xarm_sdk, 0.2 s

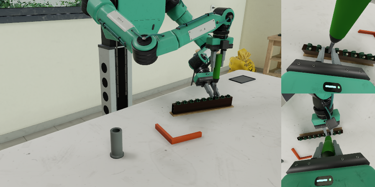R 555 83 214, 0 0 -100, 36 93 0, 34. L 559 86 66, 77 -30 -57, -36 -93 0, 23. Base. Camera 1162 -896 500, -70 61 -36, 65 76 0
right.set_servo_cartesian([554.7, 83.0, 214.0, 180.0, -0.2, 158.8])
right.set_gripper_position(263)
left.set_servo_cartesian([559.2, 85.7, 65.9, 180.0, -55.2, -21.2])
left.set_gripper_position(174)
base.move(0.0, 0.0, 0.0)

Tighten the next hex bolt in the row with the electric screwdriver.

right.set_servo_cartesian([554.8, 83.0, 208.0, 180.0, -0.3, 158.8])
right.set_gripper_position(190)
left.set_servo_cartesian([559.6, 86.4, 63.0, 180.1, -54.8, -21.4])
base.move(0.0, 0.1, 0.0)
